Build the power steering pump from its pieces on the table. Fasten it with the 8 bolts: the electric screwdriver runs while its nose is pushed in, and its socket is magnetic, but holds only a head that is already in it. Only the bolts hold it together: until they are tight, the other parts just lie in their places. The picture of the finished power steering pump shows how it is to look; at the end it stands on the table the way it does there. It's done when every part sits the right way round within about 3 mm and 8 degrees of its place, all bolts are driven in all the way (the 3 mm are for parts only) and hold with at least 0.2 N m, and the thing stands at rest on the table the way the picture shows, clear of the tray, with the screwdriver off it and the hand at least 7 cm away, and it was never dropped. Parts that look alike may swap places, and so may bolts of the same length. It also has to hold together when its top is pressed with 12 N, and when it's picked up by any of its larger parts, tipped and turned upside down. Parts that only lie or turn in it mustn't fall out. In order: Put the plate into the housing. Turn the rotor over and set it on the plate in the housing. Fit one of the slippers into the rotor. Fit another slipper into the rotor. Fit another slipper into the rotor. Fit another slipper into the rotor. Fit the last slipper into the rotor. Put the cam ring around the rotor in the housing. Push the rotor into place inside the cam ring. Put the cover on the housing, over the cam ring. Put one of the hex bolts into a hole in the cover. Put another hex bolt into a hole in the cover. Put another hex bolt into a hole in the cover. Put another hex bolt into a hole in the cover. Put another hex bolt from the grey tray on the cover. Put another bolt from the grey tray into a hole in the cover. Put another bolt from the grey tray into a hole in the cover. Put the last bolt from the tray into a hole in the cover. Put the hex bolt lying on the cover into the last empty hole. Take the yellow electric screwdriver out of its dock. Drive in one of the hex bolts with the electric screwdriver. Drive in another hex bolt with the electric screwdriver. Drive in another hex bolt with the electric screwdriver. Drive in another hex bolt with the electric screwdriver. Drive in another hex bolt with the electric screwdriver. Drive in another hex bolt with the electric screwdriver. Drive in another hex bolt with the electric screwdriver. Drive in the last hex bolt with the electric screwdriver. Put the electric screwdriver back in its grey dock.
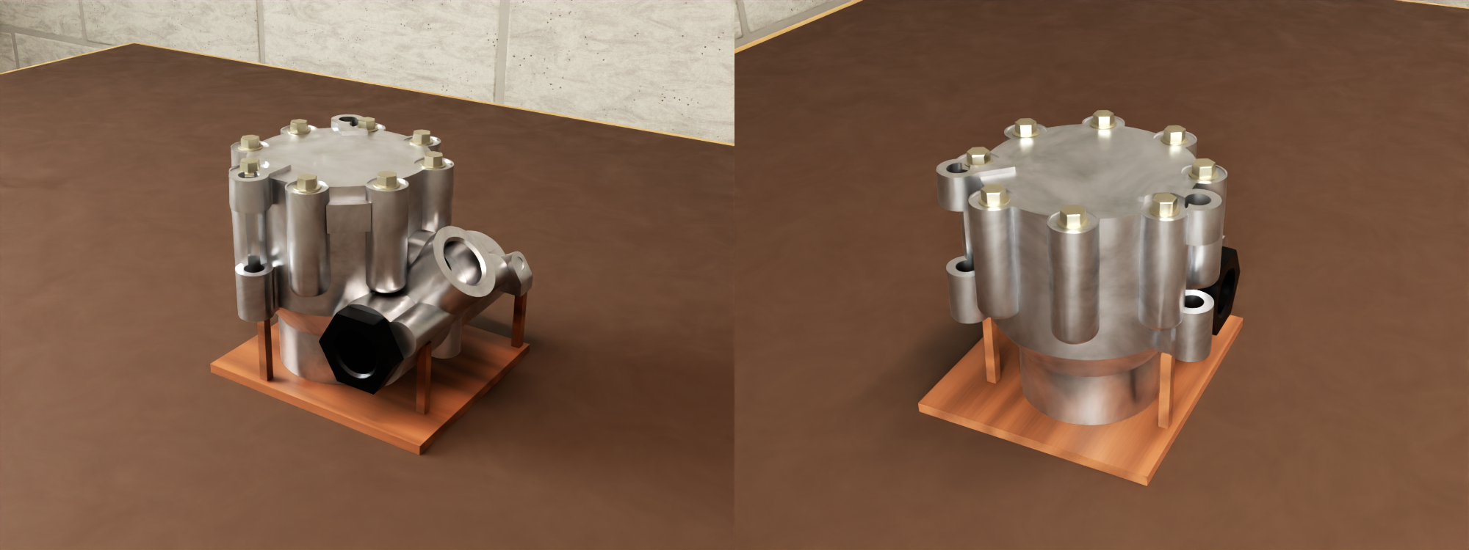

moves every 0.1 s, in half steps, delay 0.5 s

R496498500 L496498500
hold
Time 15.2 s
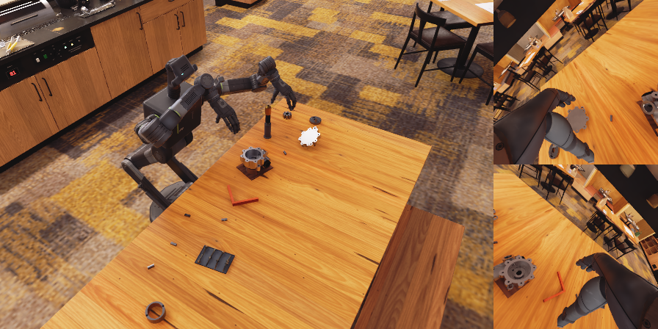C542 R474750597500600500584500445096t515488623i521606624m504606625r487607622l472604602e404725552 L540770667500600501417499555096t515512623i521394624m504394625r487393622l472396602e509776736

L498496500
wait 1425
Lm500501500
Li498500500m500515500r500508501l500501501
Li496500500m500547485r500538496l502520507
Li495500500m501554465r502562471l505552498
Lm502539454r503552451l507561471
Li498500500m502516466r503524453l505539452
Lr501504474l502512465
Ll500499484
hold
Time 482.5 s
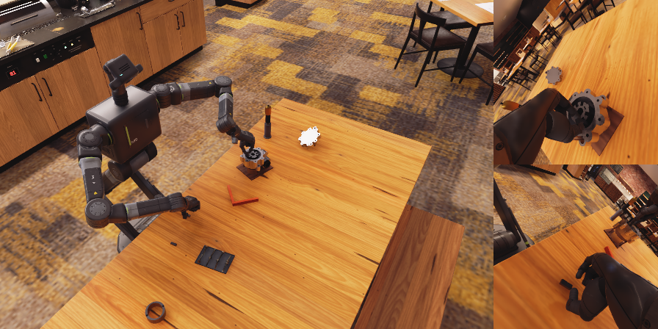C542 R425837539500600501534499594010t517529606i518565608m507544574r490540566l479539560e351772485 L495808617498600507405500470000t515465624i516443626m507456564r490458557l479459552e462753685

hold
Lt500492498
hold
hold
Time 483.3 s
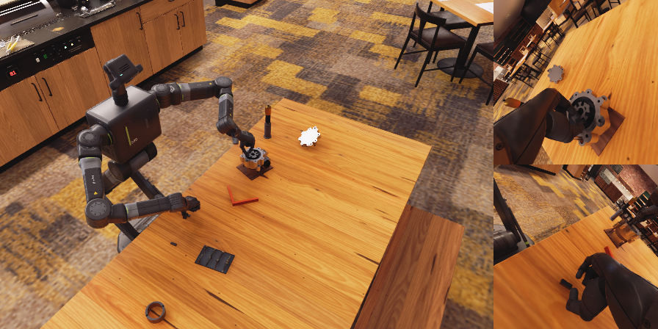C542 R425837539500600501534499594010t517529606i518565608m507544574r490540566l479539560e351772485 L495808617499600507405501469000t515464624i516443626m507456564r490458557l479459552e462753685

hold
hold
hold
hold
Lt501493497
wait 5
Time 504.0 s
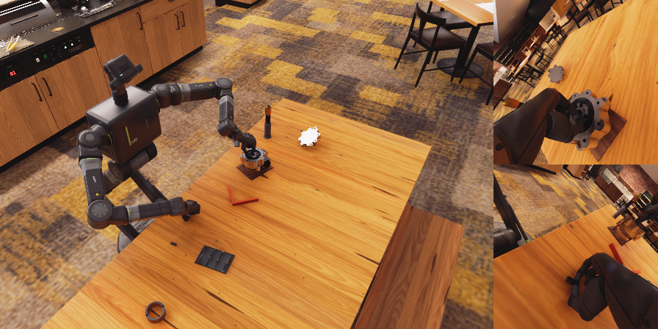C542 R425844539500600501534499594001t517535606i519556608m507545563r490543556l478542551e351776487 L497810617501600508405503468000t516462623i516444626m506456564r490458557l479459552e463755684

R498486500e502488498 L498494500t500501500
R500480500 L498490500t500502500i500498500
R500472498 L498482500t500502500i500498500
R498466498 L498476500t500505500i499494500m500500501r500500501l500500501
R498454498 L498466500t500505500m500501505r500501504l500501502
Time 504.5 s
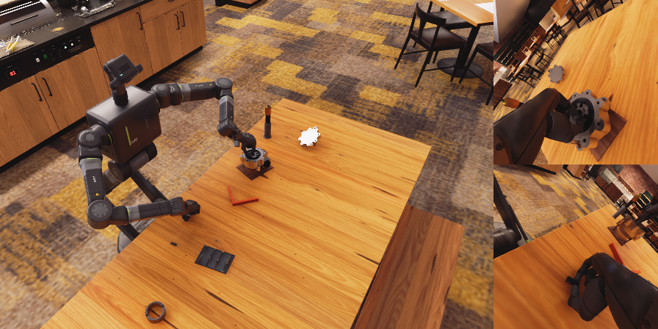C542 R425843539500600501534499594001t517535606i519556608m507545563r490543556l478542551e351776487 L497810617501600508405503468000t516463624i516443626m506456564r490458557l479459552e463755684

R498450500 L498462498m500501506l501503503
R500458498504506504500 L492452494500506498500m500500504r500501505l500501505
R500474496508512510500 L485440487500514496500i500499500m500499504r500501505
R500482490511520515500 L479424481498524494500m500500502l499500503
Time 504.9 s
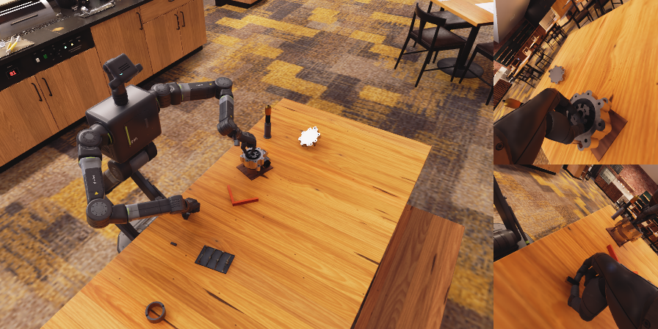C542 R425839539500600501534499594001t517535606i519556608m507545563r490543556l478542551e351773486 L497808617501600508405503468004t515467624i516440626m506456564r490458557l479459553e463753684

R501482488513526517500 L473412475498530492500m500500502e500466508
R499482488515530519500e492492496 L473400471498532490500m500500502r500500501l500500501
R499482488517530519500 L473396471498532490500
R499482488517530519500 L473392471496534490500
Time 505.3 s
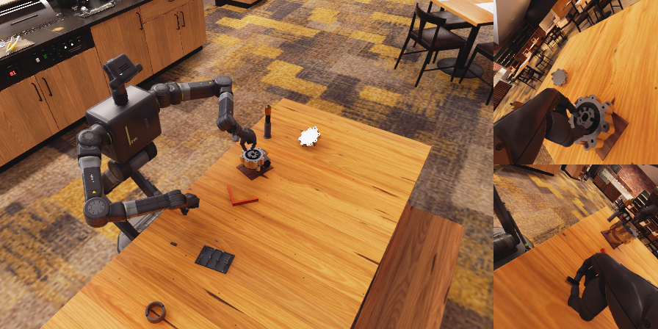C542 R425831539497600503538498593001t517535606i519556608m507545563r490543556l478542551e350770485 L496799616502600508404505471009t515470624i516436626m507456571r490459564l479461558e463751685

R498484490517530521500 L471398473498534490500
R498482490517530521500 L471396471498534490500
R501482488517530519500 L471398471498534492500
R499484488517530519500 L471404471496534490500
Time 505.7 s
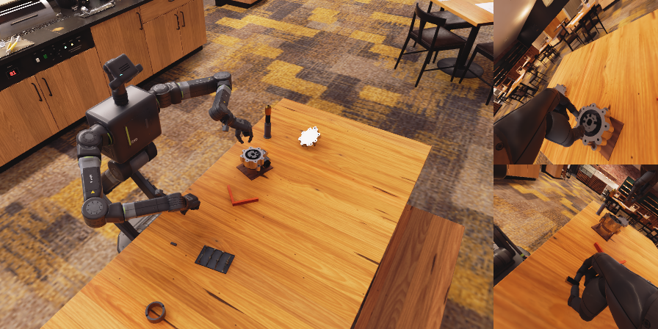C542 R425827537487598514555495584001t517535606i519556608m507545563r490543556l478542551e349768484 L492781611510599505401511492009t515470624i516436626m507456573r490460566l479461559e463744685

R499482488515530521500 L469416473496536490500
R496482490515530521500 L465438472497538488500e496478506
R497482488517530521500 L465460470499540488500
R497484488517530519500 L467482470499540488500
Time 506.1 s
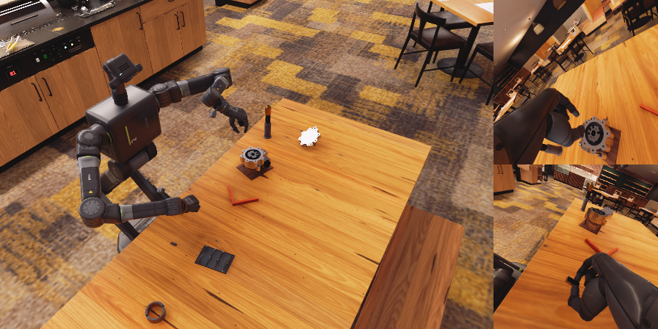C542 R425824535478593529571495570001t517535606i519556608m507545563r490543556l478542551e347769483 L487761605517598501403517515009t515470624i516436626m507456574r490460566l479461559e463737685

R497484488517530519500 L469494469496538490500
R497484488515532519500e480488491 L469500469496538490500
R496484490517530521500 L467500470497540488500
R496484490517530521500 L467500472497540488500
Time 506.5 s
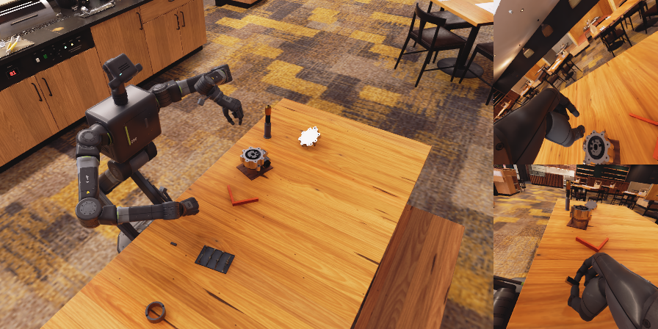C542 R425821534473585544584499554001t517535606i519556608m507545563r490543556l478542551e344768482 L481748599525597494411525538009t515470624i516436626m507456574r490460566l479461559e462733685

R496484490517530521500 L467498472496540490500
R496484490515530519500 L469500471496538490500
R497484488515530519500 L471500471497538488500
R495486488515528519500 L469500471497538488500e493506514
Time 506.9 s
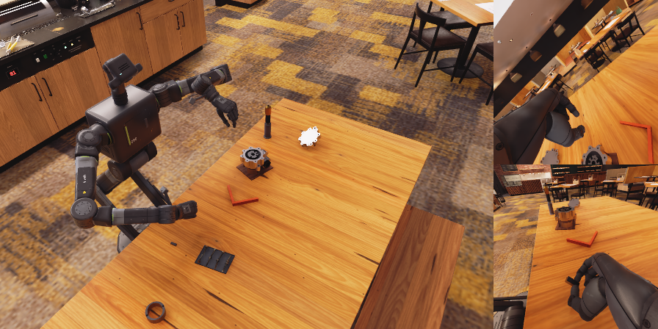C542 R424818532473576559593506535001t517535606i519556608m507545563r490543556l478542551e340766481 L475748592529595486426532560009t515470624i516436626m507456574r490460566l479461559e461735687

R496488490513524517500e482490495 L469500471496540490500
R496488492511520513500 L469498471496540490500e498504508
R496496496510514510500e488504495 L469504471498538490500
R498488496506508504500 L471492469497538488500e500500500
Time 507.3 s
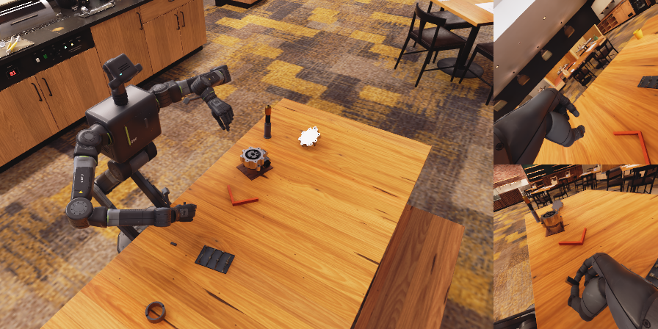C542 R424814530477565573597516516001t517535606i519556608m507545563r490543556l478542551e336765480 L470748586532592476447538576009t515470624i516436626m507456574r490460566l479461559e460738690

R498492498502504502500 L467496468497540488500
L469506471496540490500
R500498502 L471498469497538488500
L471496469496538490500
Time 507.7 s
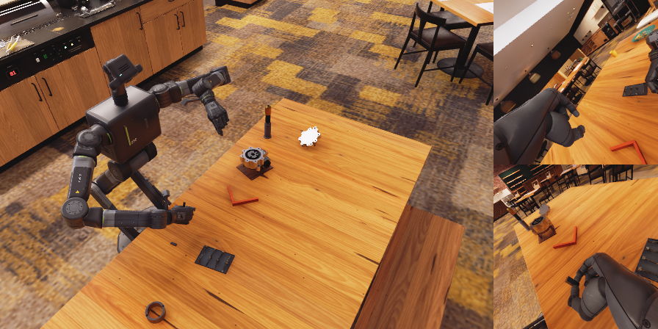C542 R424813528482556581597525504001t517535606i519556608m507545563r490543556l478542551e333765479 L464748580531589466472542586009t515470624i516436626m507456574r490460566l479461559e460739691

L471498469496540490500
L471498469496540490500
L471498469497538488500
L471498469497538488500
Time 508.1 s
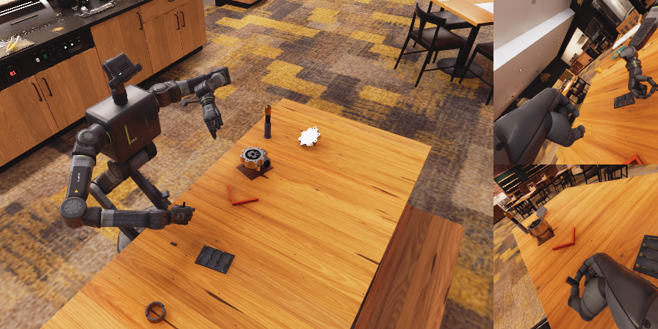C542 R424812528483555582597526503001t517535606i519556608m507545563r490543556l478542551e333764480 L458748573527586457499545589009t515470624i516436626m507456574r490460566l479461559e461740689

L471498469499540488500
L473498469499540488500
L471498469497540488500
L471502469497540488500e514514453
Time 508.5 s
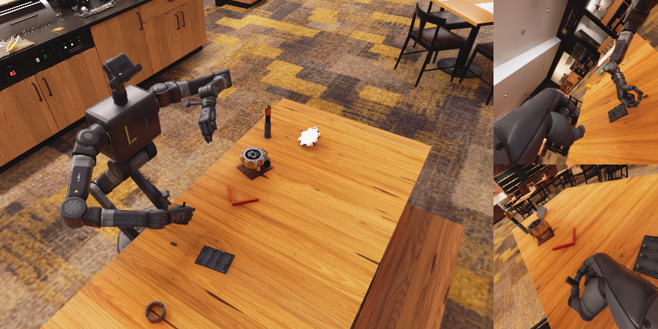C542 R424812528483555581597526503001t517535606i519556608m507545563r490543556l478542551e333764480 L453748567521583449526546585009t515470624i516436626m507456574r490460566l479461559e463742684

L471508469497540488500
L471524469499538488500
L469542469499538488500
L469562469497538488500
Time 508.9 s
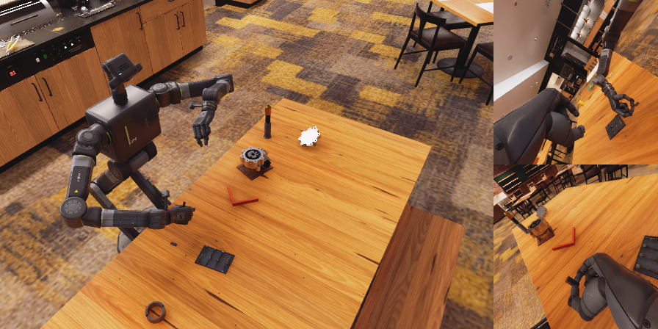C542 R424812528483555581597526503001t517535606i519556608m507545563r490543556l478542551e333764480 L447748560513581443551544574009t515470624i516436626m507456574r490460566l479461559e466744676

L471574469496538490500
L471582469496538490500e498554446
L471586469499540488500
L471588469499540488500
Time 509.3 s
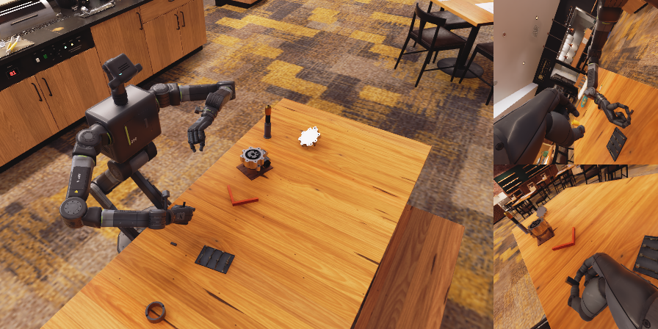C542 R424812528483555581597526503001t517535606i519556608m507545563r490543556l478542551e333764480 L441752553504580440572540557009t515470624i516436626m507456574r490460566l479461559e468749666

L473586471497540488500
L473588469497538488500e483542439
L474588465497536488500
L476580463498526492500
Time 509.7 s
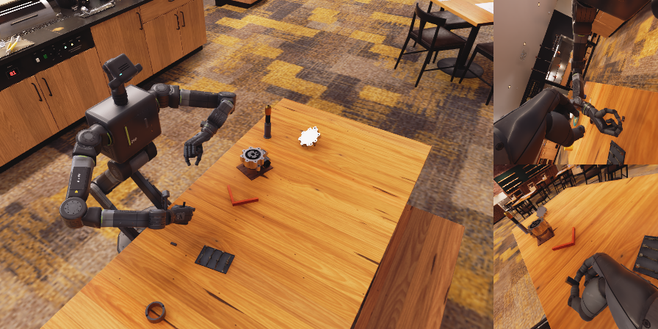C542 R424812528483555581597526503001t517535606i519556608m507545563r490543556l478542551e333764479 L436768547494578438587535535009t515470624i516436626m507456574r490460566l479461559e468760655

L480574465500516494500
L485556469
L489542473
L495522484
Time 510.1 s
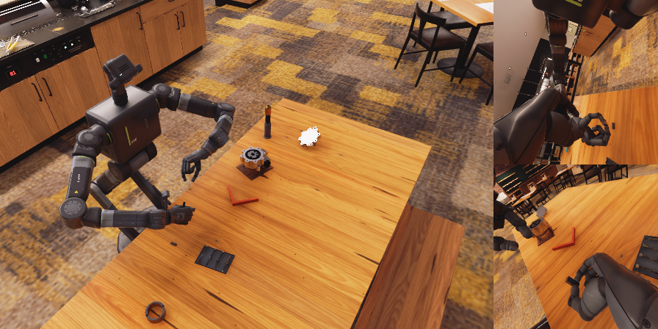C542 R424812528483555581597526503001t517535606i519556608m507545563r490543556l478542551e333764479 L430785540484578440595528510009t515470624i516436626m507456574r490460566l479461559e465769642

hold
L500498502
hold
hold
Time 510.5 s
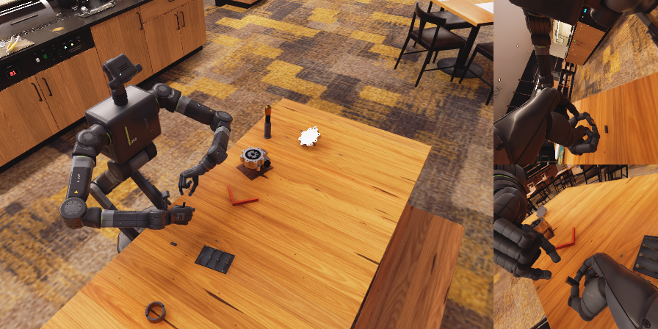C542 R424812528483555582597526503001t517535606i519556608m507545563r490543556l478542551e333764480 L427798533481579441597526503009t515470624i516436626m507456574r490460566l479461559e461775634

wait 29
Rt501505499 L498498502
L494508502498498502500e502502506
Rt501505498 L490520502498494502500
L490526500498492502500
L490526496498494500500
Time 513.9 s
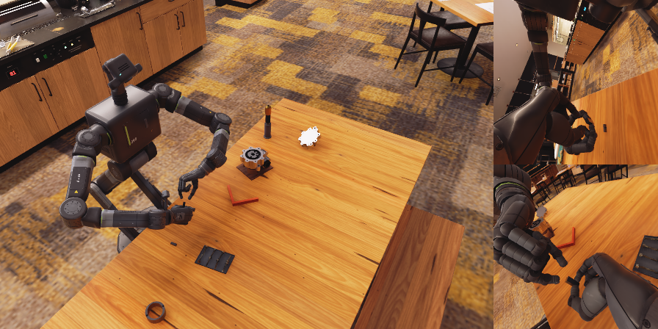C542 R424812528483555581597526503001t517535606i519556608m507545563r490543556l478542551e333764480 L427799532481579441597526504009t515470624i516436626m507456574r490460566l479461559e461775633

L492520494
L494514492
L498506494
hold
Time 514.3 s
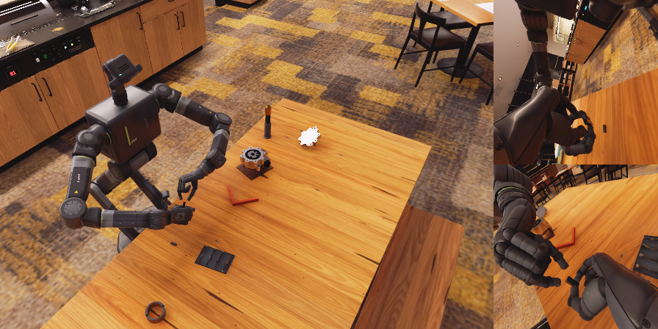C542 R424812528483555581597526503001t518535607i519556608m507545563r490543556l478542551e333764479 L426802532482578440596526506009t515470624i516436626m507456574r490460566l479461559e461777635

hold
Lt500499501i500503500
Lt500496501i500506500
Lt500496500i501506500
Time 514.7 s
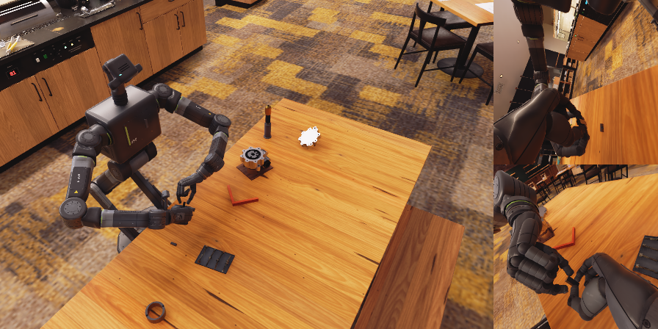C542 R424812528483555581597526503001t518535606i519556608m507545563r490543556l478542551e333764479 L425806530483578439596526507009t515470624i516436626m507456574r490460566l479461559e459779634

Rt500505498 Lt500494500i501507500
Lt500494500i501507500
Lt499500500i501507499
Lt500497499
Lt500491497i501509496m500500498r500500498l500500498
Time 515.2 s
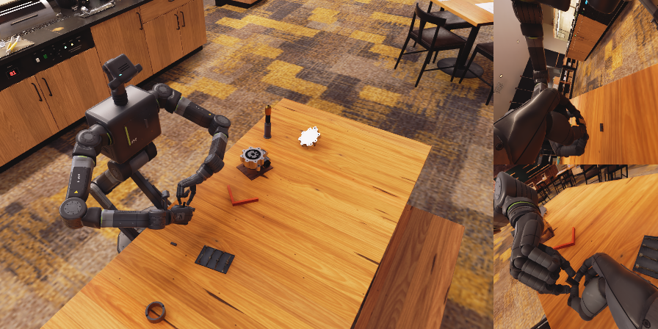C542 R424812528483555581597526503001t518535606i519556608m507545563r490543556l478542551e333764479 L425806530483578439596526507006t515468625i516439626m507456574r490460566l479461559e459779633

Lt501490497m500500497r500500497
Lt501489497i501509497m500500497r500500497l501500497
Lt501491497m500500497r500500497
Lm500500497r500500497l500500498
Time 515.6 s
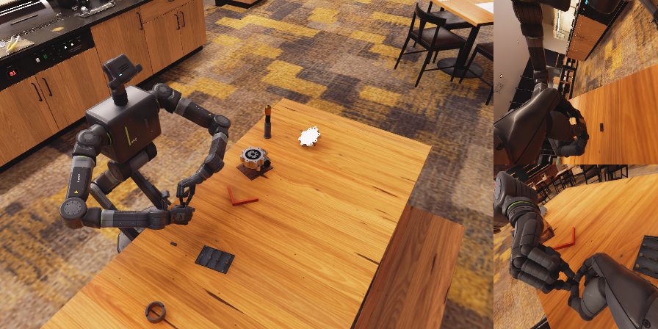C542 R424812528483555582597526503001t518535606i519556608m507545563r490543556l478542551e333764479 L425806530483578439596526507002t515467625i516444627m507456574r490460566l479461559e459779633

Li502510497m500500497r500500497l500500498
Lt501491498m500500497r500500497l500500498
Lm500500497r500499498l500499498
hold
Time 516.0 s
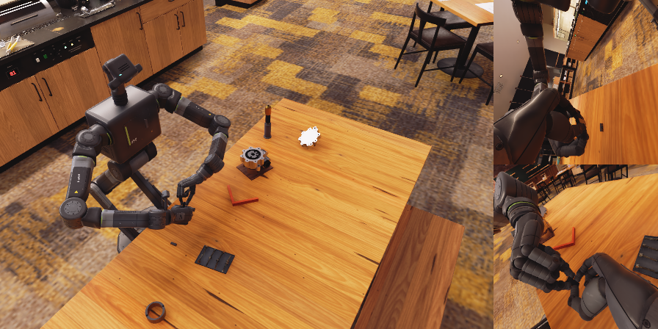C542 R424812528483555581597526503001t517535606i519556608m507545563r490543556l478542551e333764479 L425806530483578439596526507000t515465625i516444626m507456571r490460563l479461557e459779633

Lm500499498r500499499l500499499
Lr500499499l500499499
Lr500499499
hold
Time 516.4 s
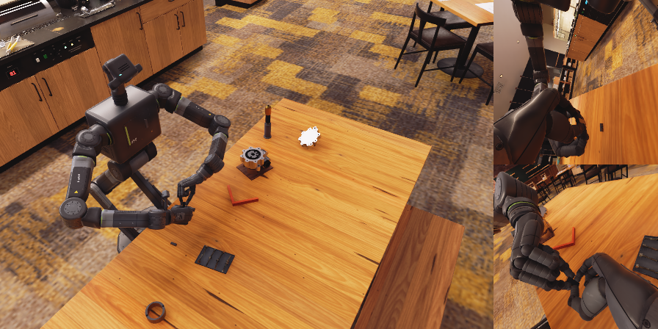C542 R424812528483555581597526503001t517535607i519556608m507545563r490543556l478542551e333764479 L424806529483578439596526507000t515465625i517444626m507456567r490460559l479461554e459779633

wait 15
Lt502491497
hold
hold
hold
hold
hold
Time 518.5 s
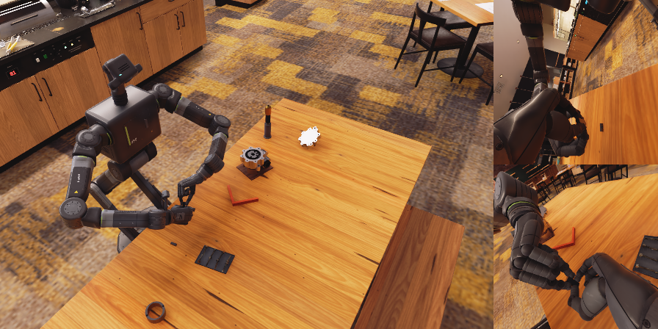C542 R424812528483555581597526503001t517535607i519556608m507545563r490543556l478542551e333764479 L425806529483578439596526507000t515465625i517444626m507455564r490458558l479459552e459779633

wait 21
Rt501506497i501494497
hold
hold
Rt500503499i500497499
R500498502t500499500i500500499
R500498500i500501500
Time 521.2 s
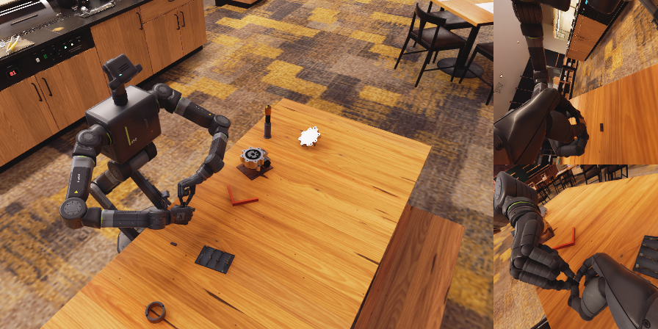C542 R424812528483555581597526503001t517535606i519556608m507545563r490543556l478542551e333764479 L425806529483578439596526507000t516465625i517444626m507455564r490458558l479459552e459779633

Rt500498500i500502500
R500498496t500497501i500502500
R500496490t500496500i499503499
R503490476t500495501i499507500m500499505r500499502l500499501 L500494506
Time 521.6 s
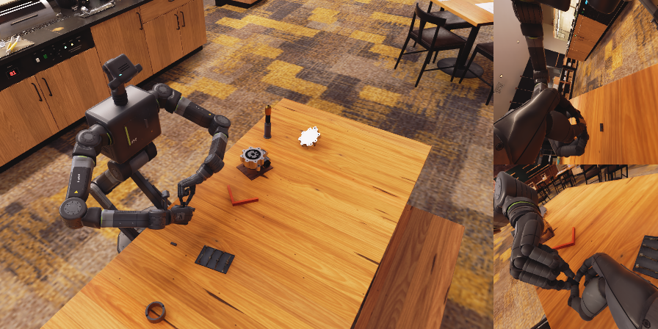C542 R424812528483555581597526503001t517534607i519556608m507545563r490543556l478542551e333764479 L425806529483578439596526507000t516465625i517444626m507455564r490458558l479459552e459779633

R506484460t500498499m500498507r500498506l500498505 L502488510
R508478448m499498507r500499504l500498504 L505476518
R508474448m499500506r500499507l501499506 L509464526
R506478458496494496500 L518466535502494502500
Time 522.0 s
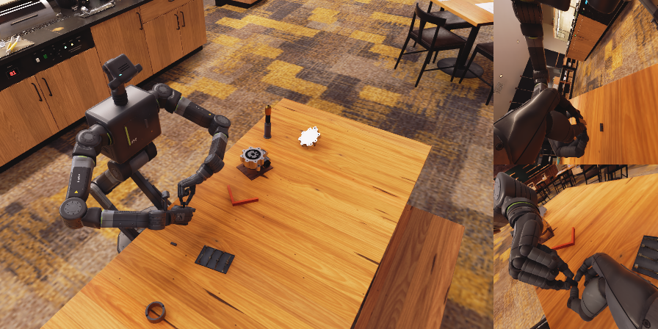C542 R424812527483555581597526503006t517531607i518559608m507545563r490543556l478542551e333764479 L425806529483578439596526507000t516465625i517444626m507455564r490458558l479459552e459779633

R499490476492488492500m500500502r500499504l500500504 L526478535504486504500
R494504490489480487500m500500502r500500502 L536494540506476508500
R492508492485476483500 L542498546508470510500e511492567
R492510492483472481500 L548500552509466512500
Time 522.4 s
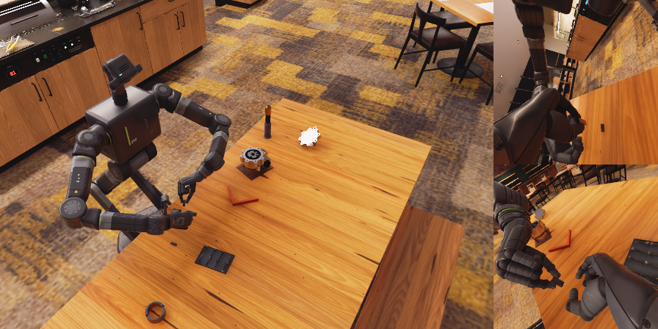C542 R426809517483555582597526503010t517529606i517565608m506543571r490541561l479539556e334763479 L425802532483578439596526507000t516465625i517444626m507455564r490458558l479459552e461777636

R490510490481470479500 L550498554511466513500
R490514490481470479500e514498503 L551498556511464513500
R491514488481470479500 L551496556512464511500t501491498
R490512490481470479500 L551498556512464511500
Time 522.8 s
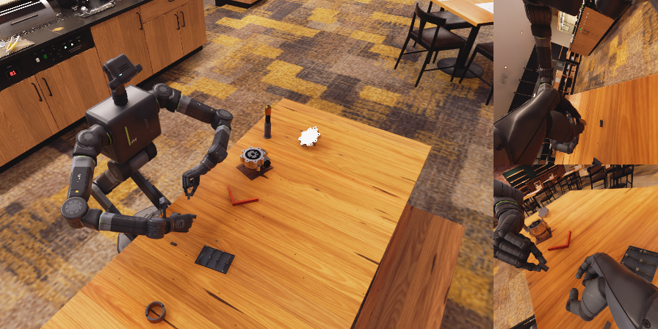C542 R425809513478562575597519512010t517529606i517565608m506543574r490540566l478539560e335763480 L432800540488579440593530522000t516465625i517444626m507455564r490458558l479459552e463776647

R488514489481468479500 L553500557511462513500
R488512489481468479500 L555498559509462512500
R488512489481470479500 L555496559509464512500e493470568
R488512489481470479500 L556496555512464511500
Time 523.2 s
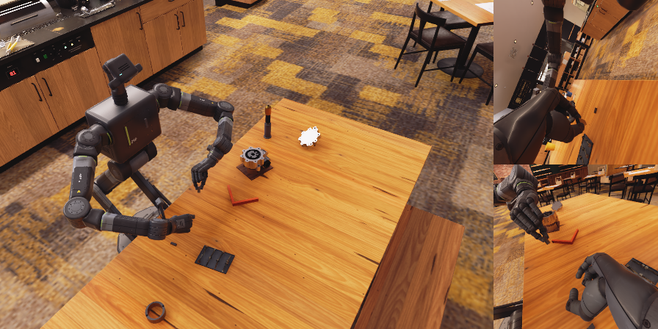C542 R423812510474574562595508530010t517529606i518565608m506543574r490540566l478539560e337763480 L442800550496583444582535545000t516465625i517444626m507455564r490458558l479459552e463773662

R486514489481470479500 L556498553512464511500
R487514487481468479500 L554498553512462511500
R487514487481470479500 L552498554511464513500
R487512487481470479500 L551496556511462513500
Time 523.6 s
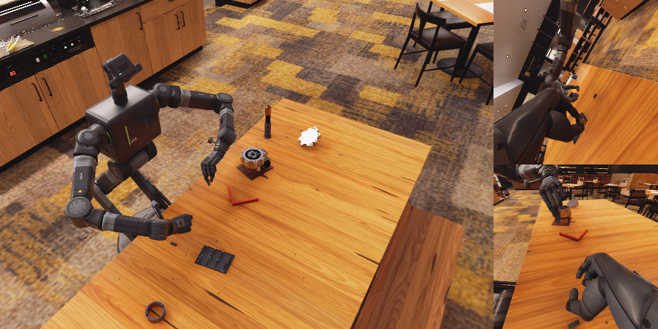C542 R421815507474585546587500549010t517529606i518565608m506543574r490540566l478539560e338764480 L453800562502587450565537567000t516465625i517444626m507455564r490458558l479459552e462769676

R487512487483470479500e494494498 L554496555512464511500
R485514487483468479500 L554496555512462511500t501491497
R485514487481470479500 L554496553512464511500
R482516489481470481500 L554498553511464513500
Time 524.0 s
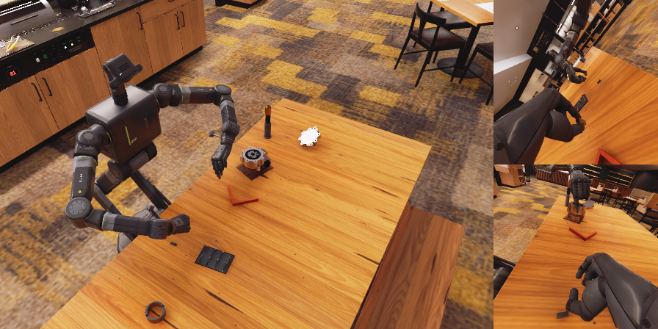C542 R419819504479593529574496567010t517529606i518565608m506543574r490540566l478539560e338765480 L464800572506591458542535583000t516465625i517444626m507455564r490458558l479459552e459763687

R484516489481470481500 L556498553511464513500
R486530489485474483500 L558498553512462511500
R490550494489480485500 L556496553512462511500
R494562496492488492500 L554496555512462511500
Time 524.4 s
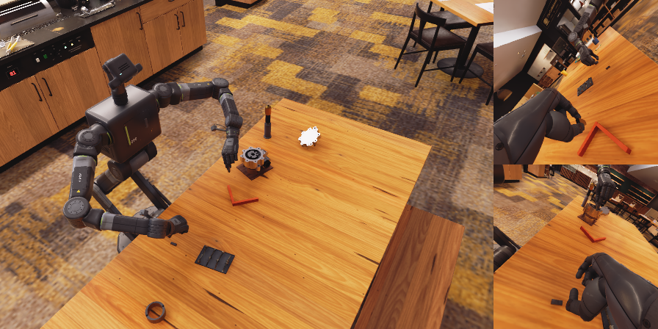C542 R416822501489598514558495581010t517529606i518565608m506543574r490540566l478539560e336764480 L475800583508594467517531593000t516465625i517444626m507455564r490458558l479459552e456758695

R498558500 L552498554511462513500e491480518
R500538502e506512504 L554498553512464511500
R498518502 L556496551512464511500
L556494553512464511500
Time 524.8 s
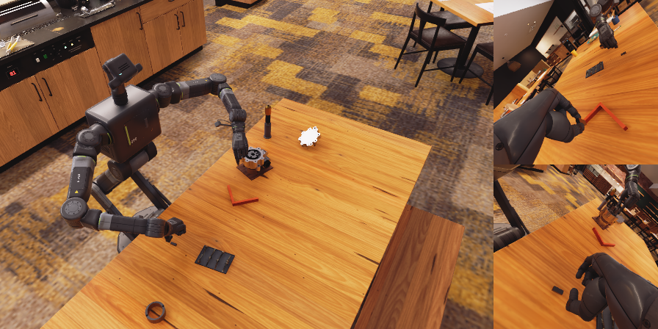C542 R414829498499600502543499590010t517529606i518565608m506543574r490540566l478539560e333766480 L486800594507597477491524597000t516465625i517444626m507455564r490458558l479459552e453755700

L552496552511462513500
L550498548510464510500
R498498500 L546502542510468508500
L535516532508478506500
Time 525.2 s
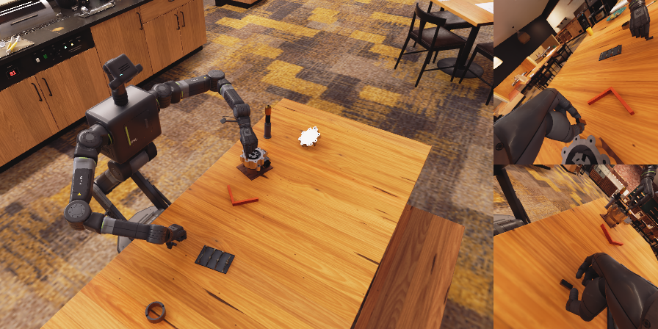C542 R414837498500600500540500591010t517529606i518565608m506543574r490540566l478539560e335769481 L497800604504599485465515593000t516465625i517444626m507455564r490458558l479459552e452751703

L519530517
L506530506
L498516502
hold
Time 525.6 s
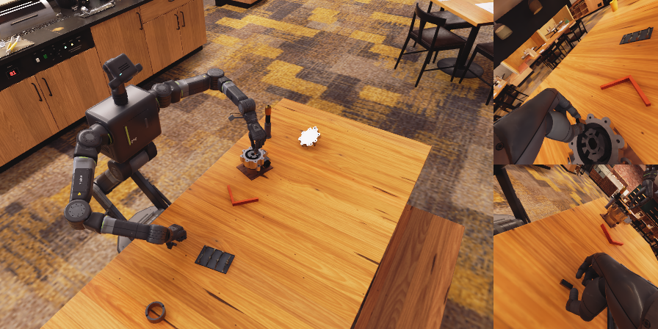C542 R414837498500600500541500591010t517529606i518565608m506543574r490540566l478539560e334769481 L507800614499600492443506582000t516465625i517444626m507455564r490458558l479459552e452751703

hold
L498496500
hold
L498496500500498500500
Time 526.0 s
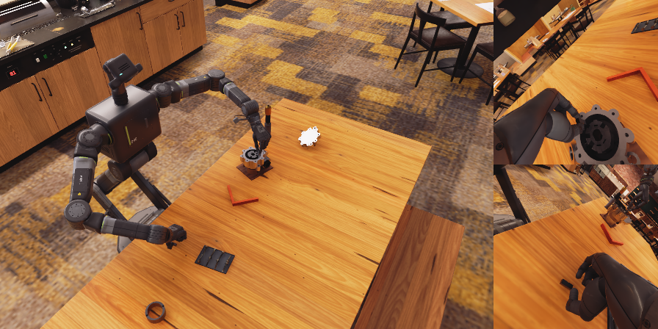C542 R414837498500600500541500591010t517529606i518565608m506543574r490540566l478539560e334769481 L510805616497600494440503580000t516465625i517444626m507455564r490458558l479459552e452752702

hold
hold
L498498500
hold
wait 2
